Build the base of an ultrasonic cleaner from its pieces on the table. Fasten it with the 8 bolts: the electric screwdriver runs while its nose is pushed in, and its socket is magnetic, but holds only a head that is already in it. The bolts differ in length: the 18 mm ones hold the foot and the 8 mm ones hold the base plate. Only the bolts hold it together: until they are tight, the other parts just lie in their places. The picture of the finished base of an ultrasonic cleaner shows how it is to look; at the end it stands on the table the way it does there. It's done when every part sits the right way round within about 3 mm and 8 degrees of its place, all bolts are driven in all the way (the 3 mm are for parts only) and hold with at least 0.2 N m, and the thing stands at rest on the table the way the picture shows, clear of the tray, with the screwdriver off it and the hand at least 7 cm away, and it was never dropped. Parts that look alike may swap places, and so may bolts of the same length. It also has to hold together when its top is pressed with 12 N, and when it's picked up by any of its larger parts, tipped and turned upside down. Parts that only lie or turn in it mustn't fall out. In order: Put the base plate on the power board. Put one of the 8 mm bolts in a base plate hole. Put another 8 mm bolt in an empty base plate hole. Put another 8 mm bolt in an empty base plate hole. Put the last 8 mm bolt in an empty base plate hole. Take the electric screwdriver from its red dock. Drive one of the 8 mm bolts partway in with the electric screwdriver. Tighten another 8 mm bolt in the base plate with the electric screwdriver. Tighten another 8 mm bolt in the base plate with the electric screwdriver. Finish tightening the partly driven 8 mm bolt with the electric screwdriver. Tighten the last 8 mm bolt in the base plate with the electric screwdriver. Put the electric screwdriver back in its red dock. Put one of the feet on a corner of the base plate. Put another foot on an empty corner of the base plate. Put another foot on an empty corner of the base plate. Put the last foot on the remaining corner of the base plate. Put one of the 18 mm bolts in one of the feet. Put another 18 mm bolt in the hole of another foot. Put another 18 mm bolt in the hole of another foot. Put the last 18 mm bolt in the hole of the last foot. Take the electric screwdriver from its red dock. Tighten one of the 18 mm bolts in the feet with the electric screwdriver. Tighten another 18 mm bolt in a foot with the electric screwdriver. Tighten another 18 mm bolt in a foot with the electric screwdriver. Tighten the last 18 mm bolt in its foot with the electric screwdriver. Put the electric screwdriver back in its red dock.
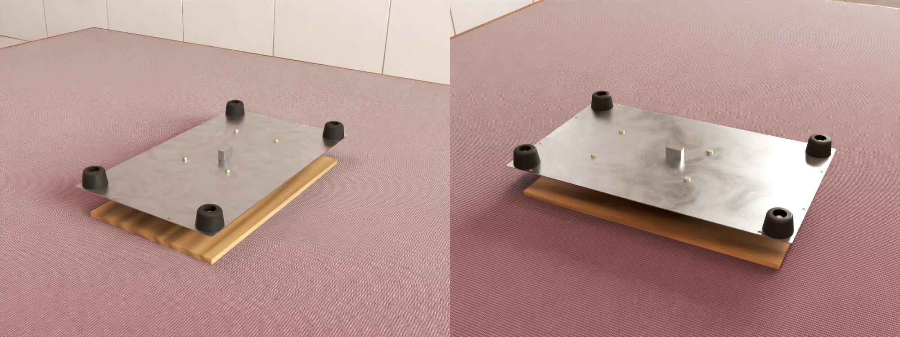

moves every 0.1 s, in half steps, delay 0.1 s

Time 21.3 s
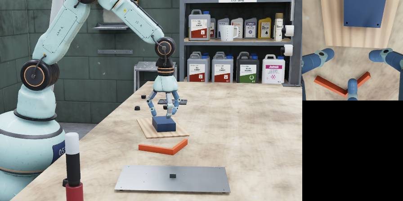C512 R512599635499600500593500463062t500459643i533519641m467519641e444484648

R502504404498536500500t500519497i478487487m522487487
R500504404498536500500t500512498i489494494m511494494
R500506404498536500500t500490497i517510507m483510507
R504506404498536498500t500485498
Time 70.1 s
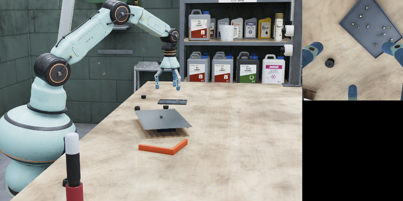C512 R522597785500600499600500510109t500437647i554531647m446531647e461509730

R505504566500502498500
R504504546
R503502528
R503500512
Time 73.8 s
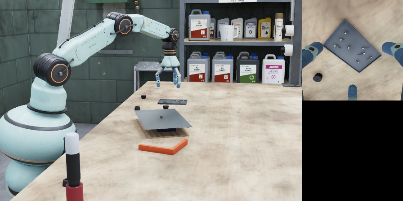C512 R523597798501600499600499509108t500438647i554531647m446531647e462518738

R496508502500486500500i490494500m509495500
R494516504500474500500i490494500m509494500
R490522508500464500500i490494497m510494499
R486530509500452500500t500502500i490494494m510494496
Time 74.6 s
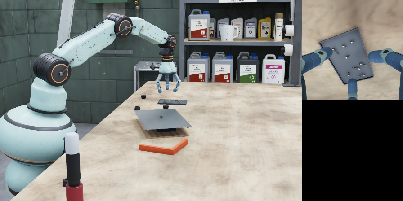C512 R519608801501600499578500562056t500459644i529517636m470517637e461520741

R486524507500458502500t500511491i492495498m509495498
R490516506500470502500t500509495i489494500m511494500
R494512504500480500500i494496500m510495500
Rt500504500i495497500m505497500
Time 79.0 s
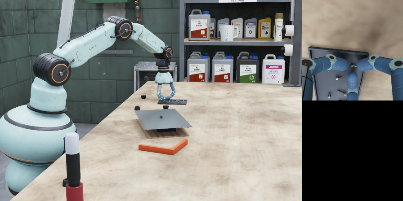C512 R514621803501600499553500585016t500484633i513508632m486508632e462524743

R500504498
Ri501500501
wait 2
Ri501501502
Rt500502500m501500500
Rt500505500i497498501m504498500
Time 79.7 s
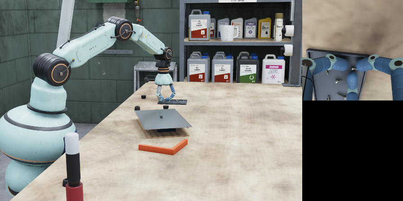C512 R514621803501600499553500585015t500484633i513507632m486508632e462523742

Rt500505500i496498501
Rt500505500m504497500
R500498500t500505500i496498500m504497500
Rt500505500i496498500m504498500
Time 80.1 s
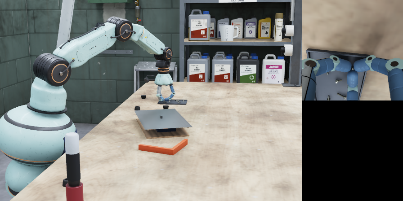C512 R514621803501600499553500585005t500490633i509505633m491505633e462523742

Rt500505500i495498500m504498500
R500504502t500501499i499500499m501500499
Rt500502497i496498496m504498496
R500504500t500503497i495497495m506497495
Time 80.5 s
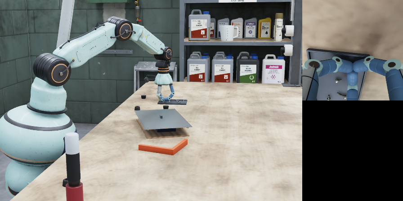C512 R514621803501600499553500585001t500492633i508504633m492505633e462524743

hold
hold
R500498500t500503498m505497497
R500494500
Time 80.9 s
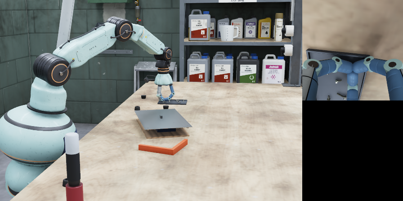C512 R514621803501600499553500585000t500492632i507504632m493504632e462523742

R500490500
R500484500
R498478500m504497497
R498478500
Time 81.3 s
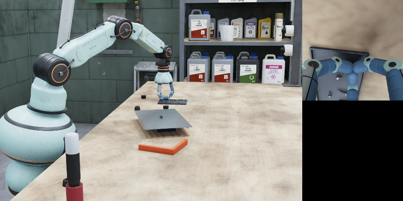C512 R514618803501600499553500585000t500492632i507504632m493504632e461522742

R500482500
R500488500
hold
Ri496498498
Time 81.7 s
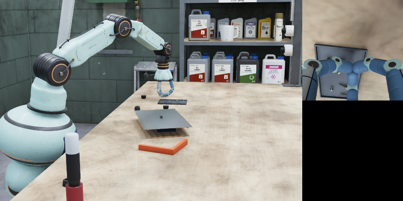C512 R514615803501600499553500585000t500492632i507504632m493504632e460520741

hold
hold
hold
hold
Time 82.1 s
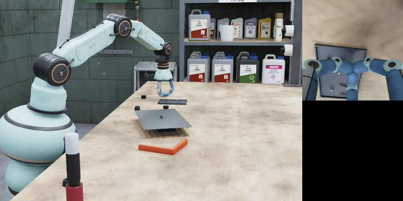C512 R514615803501600499553500585000t500492632i507504632m492504632e461520741

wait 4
R508494490
R515490477500502500500
R528488453500506500500
R541488430500508500500
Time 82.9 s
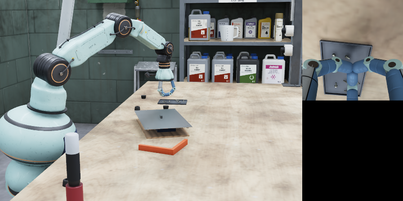C512 R517613797501600499554500584000t500492632i507504632m492504632e462518738

R546492416500508500500
R548496410500510500500
R548502410498510500500
R546510416498510500500
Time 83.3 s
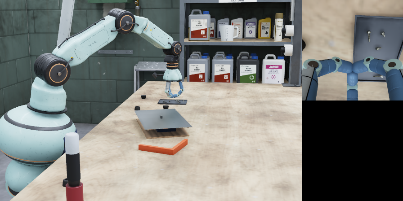C512 R528613778501600499560500580000t500492632i507504632m492504632e466514728

R543524426500510500500
R537534440500508500500i497497497
R522534465
R509530486i497497498
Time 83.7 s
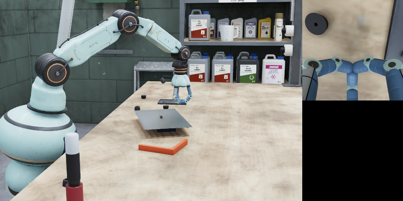C512 R535620765500600499564501577000t500492632i507503632m492504632e471516722

R502520498
R500510502
hold
Ri497499498m504498497
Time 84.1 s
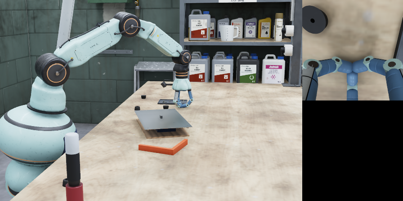C512 R535622765500600499564500577000t500492632i507503632m492504632e471518723

R500500500t500501499i499499499m502499499
Rt500499500i501500500m499500500
Rt500497500i503501500m497502500
Rt500495500i504503500m495503500
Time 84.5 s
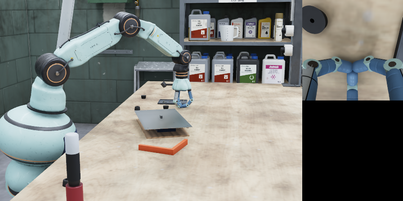C512 R535622765500600499564500577002t500491632i508503632m491504632e471518723

Rt500493500i506504500m494504500
Rm496503500
hold
Ri501501501
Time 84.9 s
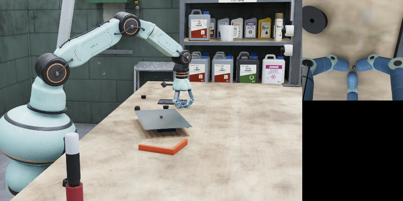C512 R535622765500600499564500577015t500484632i514507632m486508632e471518723

hold
hold
R500496500
R500492500500504500500i499500500
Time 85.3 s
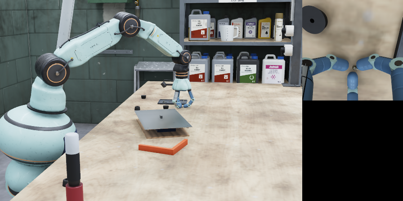C512 R535621765500600499564501577016t500484632i514508633m486508632e471518723

R500488500502512500500t500501500m501500500
R500486498502522498500
R500486498502536498500
R498490498504550498500
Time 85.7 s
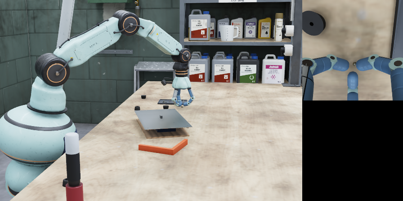C512 R535618765501600500576499565014t500485632i513508633m487508632e470515722

R498494498506560498500
R498496498508566498500
R498496498508568498500
R496496498508566500500
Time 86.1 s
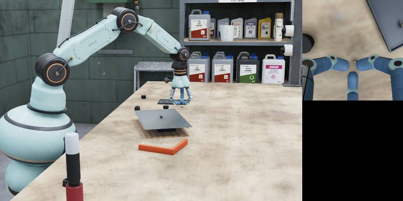C512 R535618765505600504597495522014t500485632i513508633m487508632e469512720

R496496498510566500500
R498496498510568500500
R498496498510568502500
R498496498510568502500
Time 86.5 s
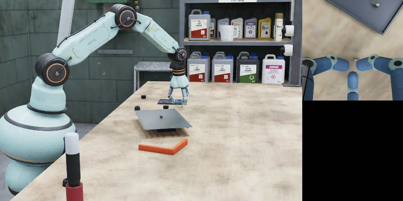C512 R534617765508599508596495471014t500485632i513508633m487508632e467509718

R498498498512566501500
R496498498512566503500
R496496498512566503500
R496496498514566503500
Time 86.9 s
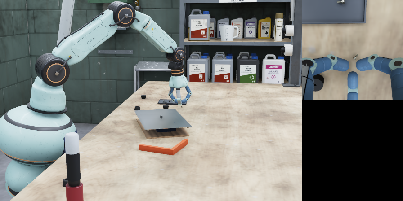C512 R534616764512599512570501428014t500485632i513508633m487508632e466506716

R496496498514566505500
R498496498514566507500
R498496498514566507500
R496498500514564507500
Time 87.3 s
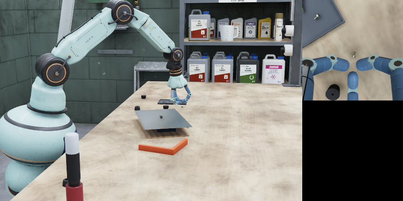C512 R533615764515597517520514403014t500485632i513508633m487508632e465503714

R496498498516564507500
R498496498516566507500
R498496498516564509500
R498496500519564511500
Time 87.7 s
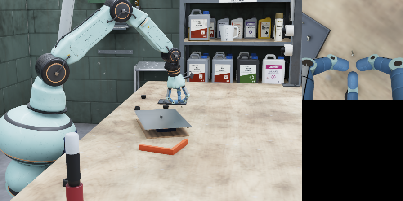C512 R533614764519596521477525406014t500485632i513508633m487508632e463501713

R498498498516558509500
R498498498514550507500
R498498498510536506500
R500498498506522504500
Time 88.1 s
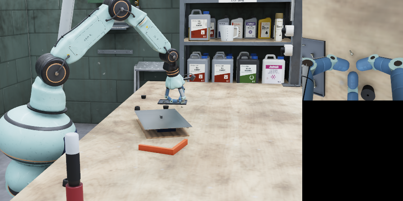C512 R532614764521595524443532424014t500485632i513508633m487508632e462499712

R500500500504510504500
hold
R500500500500500500500
hold
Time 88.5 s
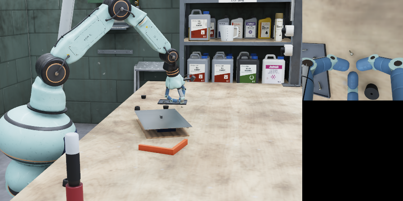C512 R532614764521595525439532428014t500485632i513508633m487508632e462499712

hold
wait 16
Rt500499500i501500500m499500500
R500500500496494500500
R500500502492488500500
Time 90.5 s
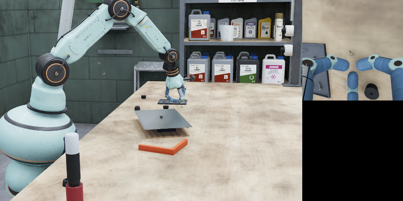C512 R532614764521595524441532426015t500484632i514507633m487508632e462499712

R502500504486474501500
R504500504480460503500
R508500504474448507500
R508500506472442509500
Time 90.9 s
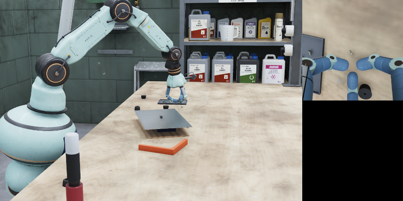C512 R533614764513598515463518409016t500484632i514508633m486508632e465504715

R508498508474442509500
R506498506478448511500
R506500504484458509500
R504500502490474506500
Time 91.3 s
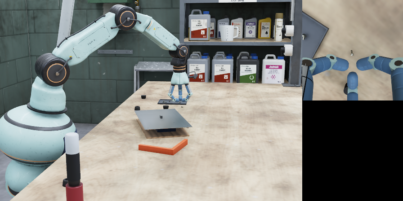C512 R534614765502600501500501400016t500484632i514508633m486508632e468511720

R500500502496486504500
hold
R500500500
hold
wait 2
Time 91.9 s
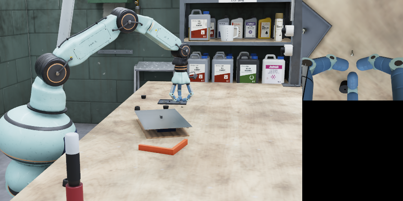C512 R534614765500600500506500400016t500484632i514508633m486508632e469513721

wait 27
R502506502
R502514502
R504524504
R506530504500498500500
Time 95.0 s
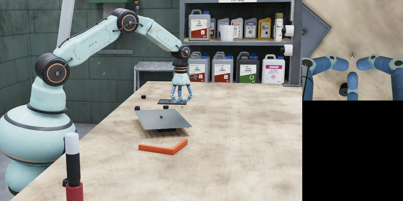C512 R535616765500600500506499400016t500484632i514508633m486508632e470515722

R504528502
R502524502
R502514502
R500510500
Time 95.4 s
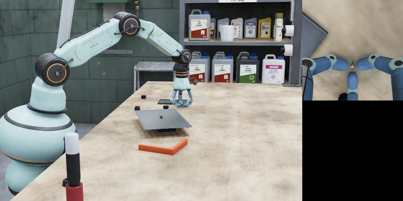C512 R535621766500600499507499400016t500484632i514508633m486508632e471518723

hold
hold
Ri500501500
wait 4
R500502500
hold
hold
hold
Rt500500501
hold
Rt500502501i498499501m502499501
Rt500505500i496498500m504498500
Ri496497500
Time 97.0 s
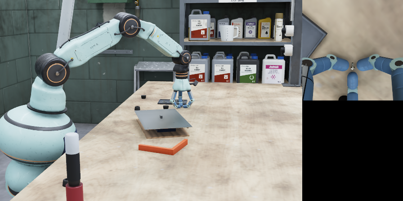C512 R535622766500600500507500400014t500485633i513508633m487508633e471518723

Rt500505500i495497500m504497500
Rt500504500i496497500m504498500
Rt500504500i496498500m504498500
Rt500499500i498499500m504498500
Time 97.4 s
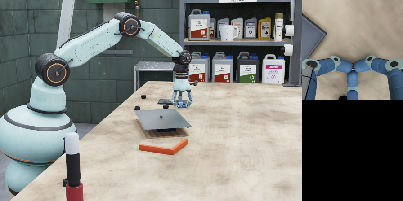C512 R535622766500600500507500400003t500491632i508505633m491505633e471518723

Rt500501499i498499498m502499498
Rt500503497i495497496m504498496
Rm503498497
R500498500i496498498
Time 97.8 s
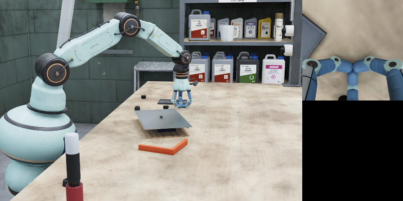C512 R535622766500600500507499400001t500492632i508504632m493504632e472518723

R500494500t500502499
R500490500i496498498
R500484500t500503498i496498497m504498497
R498480500
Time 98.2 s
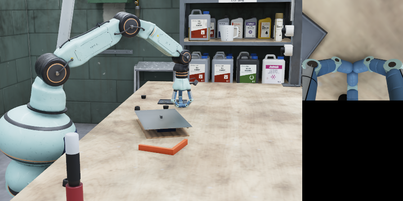C512 R535621766500600499507499400001t500492632i507504632m492504632e471517723

R500478500
R500480500
R500488500
hold
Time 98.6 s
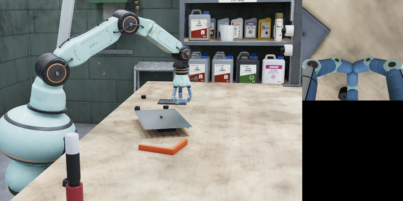C512 R535616766500600500507500400001t500492632i507504632m493504631e470515722

hold
R500500500
hold
Rm503498498
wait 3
Ri496497497
hold
R500502500498494500500
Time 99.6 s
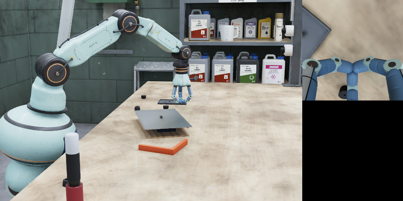C512 R535616766500600499508499400001t500492632i507504632m492504632e470515722

R500504500498484500500
R500508500500472500500
R500514498500464500500
R500520496500470500500
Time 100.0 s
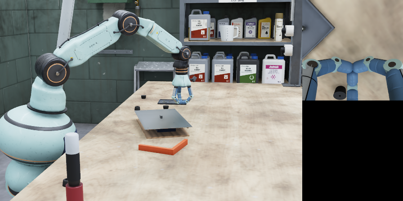C512 R535618765500600499526499403001t500492632i507504632m492504632e470516723

R500522498500482500500
R500516500
R500510502
hold
